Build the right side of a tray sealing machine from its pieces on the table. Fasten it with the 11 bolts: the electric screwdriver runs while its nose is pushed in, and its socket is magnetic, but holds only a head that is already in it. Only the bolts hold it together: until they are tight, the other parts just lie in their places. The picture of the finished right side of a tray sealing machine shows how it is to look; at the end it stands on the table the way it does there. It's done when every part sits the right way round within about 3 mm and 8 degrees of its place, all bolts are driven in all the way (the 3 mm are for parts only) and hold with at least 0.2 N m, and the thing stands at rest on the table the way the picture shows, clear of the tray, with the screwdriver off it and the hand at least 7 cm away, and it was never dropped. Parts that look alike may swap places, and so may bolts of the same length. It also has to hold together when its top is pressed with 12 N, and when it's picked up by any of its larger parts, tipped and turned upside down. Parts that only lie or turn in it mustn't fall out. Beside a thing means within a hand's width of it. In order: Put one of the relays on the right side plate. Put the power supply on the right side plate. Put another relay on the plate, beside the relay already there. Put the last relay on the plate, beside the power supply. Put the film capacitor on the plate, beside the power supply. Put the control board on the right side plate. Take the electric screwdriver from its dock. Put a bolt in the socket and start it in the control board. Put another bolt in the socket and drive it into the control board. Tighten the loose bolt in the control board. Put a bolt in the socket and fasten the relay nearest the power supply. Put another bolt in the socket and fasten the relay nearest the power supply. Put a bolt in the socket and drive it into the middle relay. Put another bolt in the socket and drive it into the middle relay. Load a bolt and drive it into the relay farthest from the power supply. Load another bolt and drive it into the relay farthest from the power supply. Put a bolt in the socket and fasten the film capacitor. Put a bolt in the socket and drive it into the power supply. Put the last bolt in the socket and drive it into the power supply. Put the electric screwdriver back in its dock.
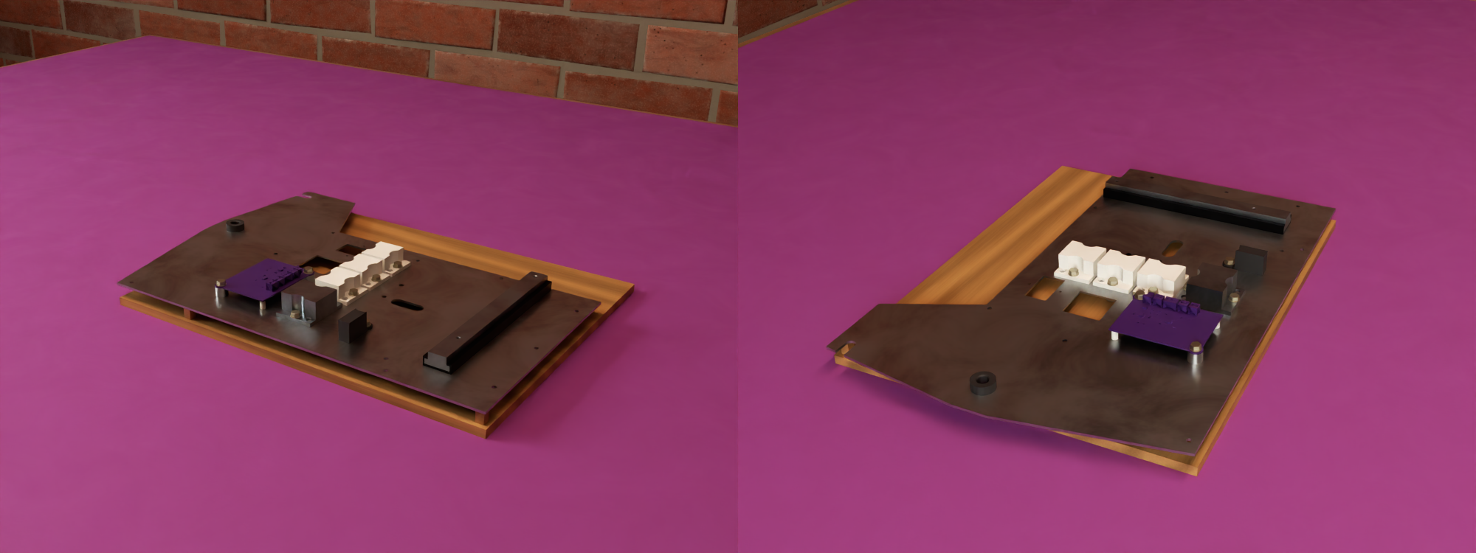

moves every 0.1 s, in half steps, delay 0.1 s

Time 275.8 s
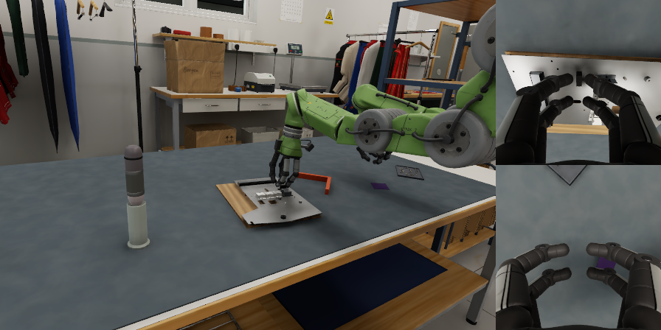C518 R620579531536593511535497406020t518482631i518518631m482518631r482482631e647529465 L527588486487599496538501408014t518515647i518485646m482485647r482515647e572531421

R502444498e498442504 L502444498e498442504
R502438498e498440504 L500440498e498438504
R502440498e498440502 L500440498e498440504
R502448498e498446504 L502446498e498446504
R502458498 L502456498
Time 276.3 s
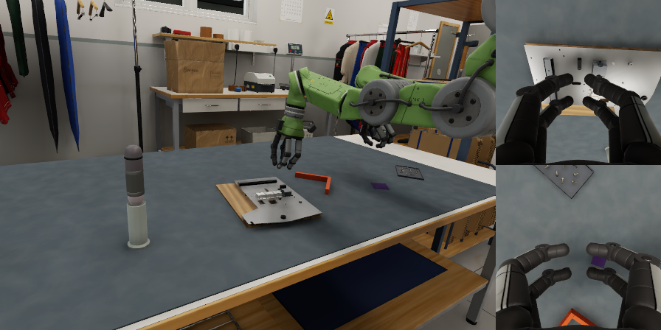C518 R620564531536593511535497406020t518482631i518518631m482518631r482482631e647514465 L527572486487599496538501408014t518515647i518485646m482485647r482515647e572515421

R502470498e498472504 L502472498e498472506
L502488498
hold
hold
hold
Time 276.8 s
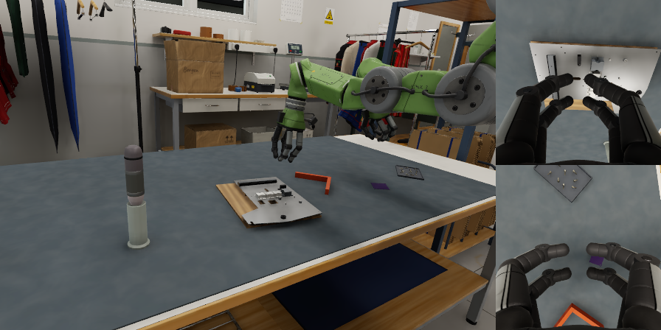C518 R620559531536593511535497406020t518482631i518518631m482518631r482482631e647507465 L527568486487599496538501408014t518515647i518485646m482485647r482515647e572509421

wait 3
Rt500497504i500504504m500503504r500496504
Rt500484513i500518513m500517513r500482513
Rt500466517i500538517m500537517r500462517
Rt500455511i500548511m500547511r500453511
Rt500464502i500533503m500533503r500467503
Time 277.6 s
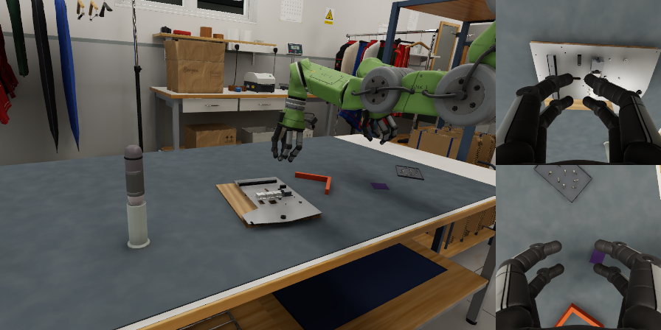C518 R620559531536593511535497406057t518464645i518537645m482537645r482463645e647507465 L527568486487599496538501408014t518515647i518485646m482485647r482515647e572509421

Rt500479498i500519498m500520498r500480498
Ri500508498m500508498
hold
hold
hold
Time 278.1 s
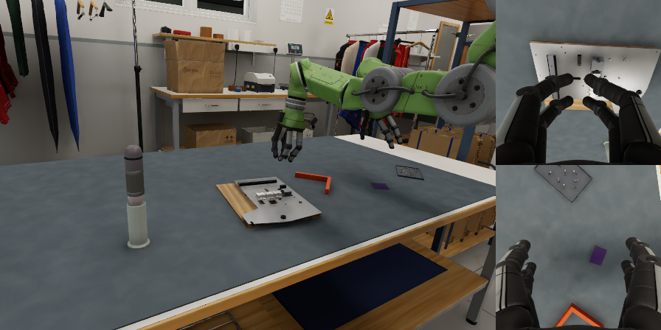C518 R620559531536593511535497406126t518426647i518573647m482573647r482426647e647507465 L527568486487599496538501408014t518515647i518485646m482485647r482515647e572509421

Rt500507500i500496500m500496500r500505500
R502500494500502502500t500512500i500490500m500490500r500510500
R502504490500504506500t500511500i500489500m500489500r500511500
R505510484500508510500t500508499i500490499m500489499r500510499
R507516478501512514500t500506499i500490499m500489499r500510499
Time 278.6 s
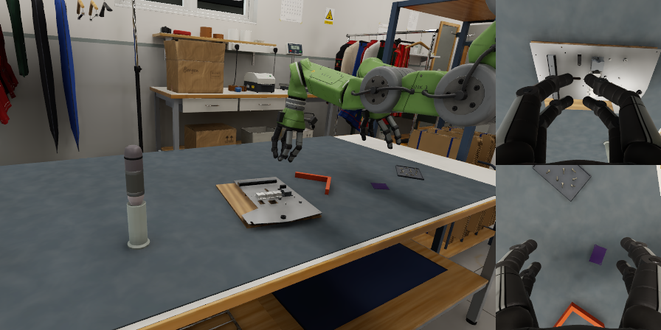C518 R620560530534593510534498406111t518437647i518564647m482564647r482436647e648508464 L527568486487599496538501408014t518515647i518485646m482485647r482515647e572509421

R509522468501516518500t500505500i500489500m500489500r500511500
R508526460499518522500t500505500i500488500m500488500r500512500
R510530454497522524500t500506500i500487500m500487500r500512500
R510532454497524526500t500508500i500488500m500488500r500512500
R508532458497522524500t500508500i500488500m500488500r500512500
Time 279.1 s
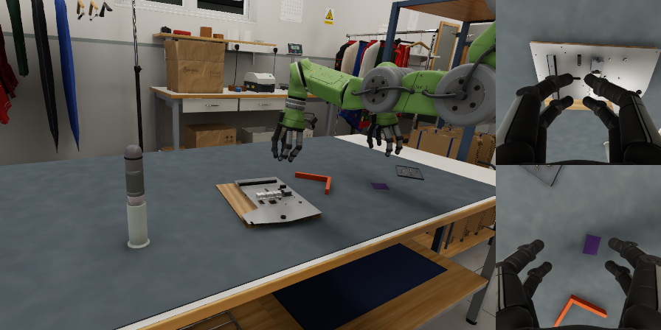C518 R622567521518598506519503402084t518447646i518547647m482546646r482453647e657513456 L527568486487599496538501408014t518515647i518485646m482485647r482515647e572509421

R506528464495520520500t500509500i500488500m500488500r500512500
R507522470495516516500t500509500i500495500m500495500r500506500
R505516476497512512500t500509500i500495500m500495500r500505500
R503510486498508508500t500511500i500496500r500504500
R504504492498504504500t500502500i500495500m500495500r500505500
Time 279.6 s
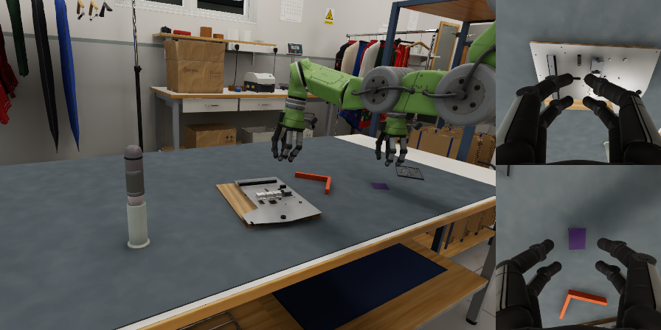C518 R623574512501600501501501400057t518461647i518534647m482533647r482467647e666518448 L527568486487599496538501408014t518515647i518485646m482485647r482515647e572509421

Rt500505499i500489498m500489498r500511498
Rt500508498i500485496m500485496r500515496
Rt500510498m500488497
Rt500501501i500508502m500508502r500492502
Rr500488503
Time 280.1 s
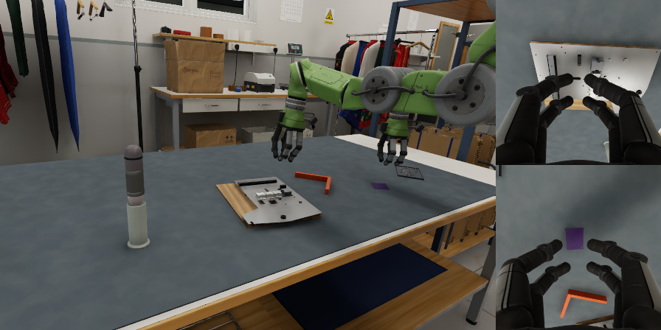C518 R623574511499600501500501400029t518473645i518518643m482518644r482482643e667519447 L527568486487599496538501408014t518515647i518485646m482485647r482515647e572509421

hold
hold
hold
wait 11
R502504498
R504512498
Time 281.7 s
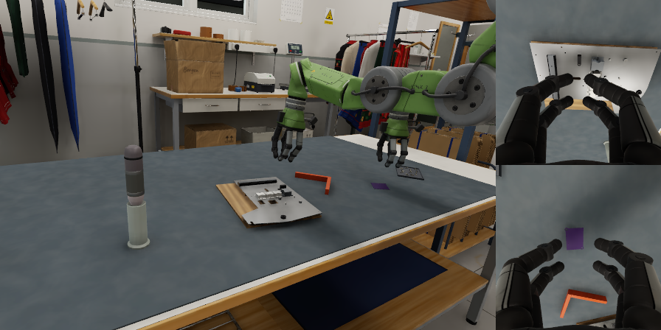C518 R623574511500600501500501400044t518470647i518530647m482529647r482470646e666519447 L527568486487599496538501408014t518515647i518485646m482485647r482515647e572509421

R508528500
R512546501500502500500
R512556501
R512556501502502502500
R510544502
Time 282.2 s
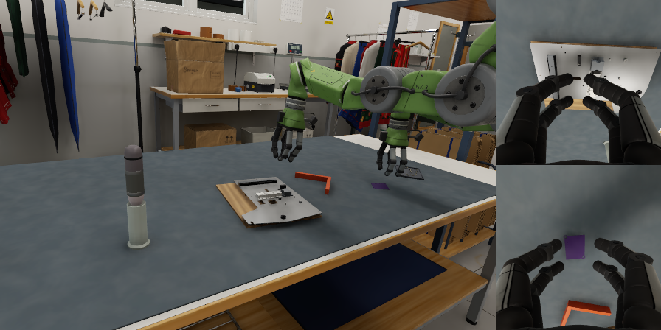C518 R625584511500600500499500400044t518470647i518530647m482529647r482470646e667523447 L527568486487599496538501408014t518515647i518485646m482485647r482515647e572509421

R506528500
R502512498
R502504498 L500498498
R502500498
hold
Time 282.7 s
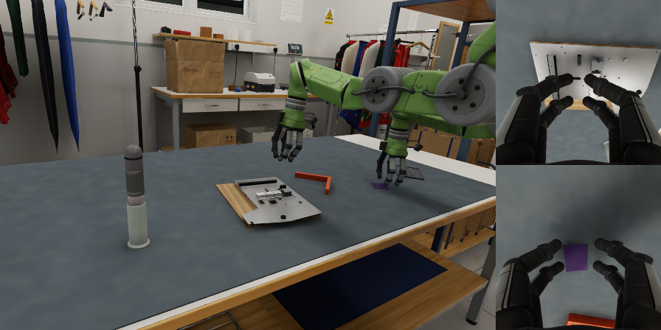C518 R626591512499600501498501400044t518470647i518530647m482529647r482470646e668526446 L527568486487599496538501407014t518515647i518485646m482485647r482515647e572509421

hold
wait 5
R500502498500502498500
R500506498
R500510498500500498500
R500512498500500498500
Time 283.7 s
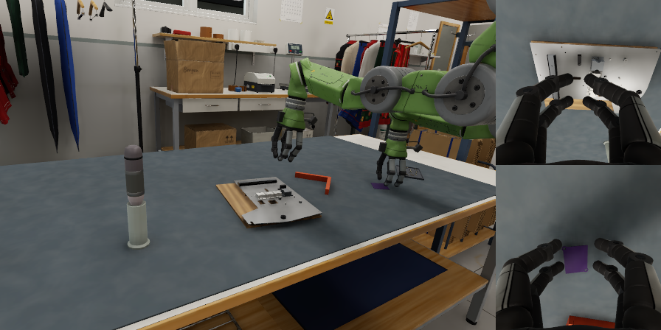C518 R626592512500600501497501400044t518470647i518530647m482529647r482470646e668526447 L527568486487599496538501408014t518515647i518485646m482485647r482515647e572509421

R498512496500500498500
R500512496500500498500
R500510498
R500506500
hold
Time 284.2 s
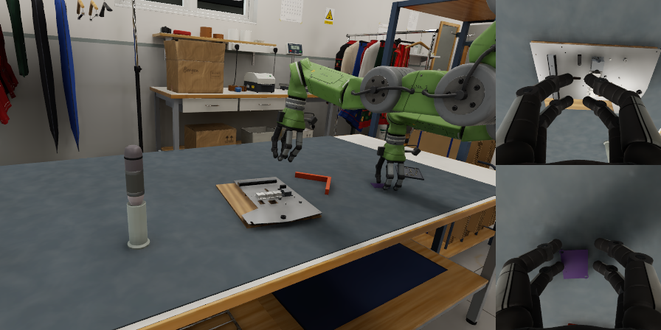C518 R626596512502600501497501400044t518470647i518530647m482529647r482470646e667527447 L527567486487599496538501408014t518515647i518485646m482485647r482515647e572509421

R502500500502500496500t500504500i500496500m500496500r500504500
R498498504501500484500t500505500i500495500m500495500r500505500
R496496510499500470500t500508500i500491500m500492500r500508500
R493492514498500460500t500505500m500495500r500511500
R491492512498500454500t500507500i500493500m500492500r500512500
